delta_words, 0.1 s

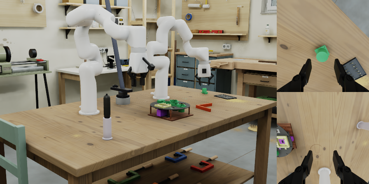R 0 258 1690, 0 100 -1, -72 -1 -70, 52. L 531 409 2627, 6 100 -3, 98 -6 -18, 58. Camera 498, 0 18 98, 100 0 0

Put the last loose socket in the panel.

R right 0 tipaway 0 L right 1 up 1 tipnear 4 cw 3
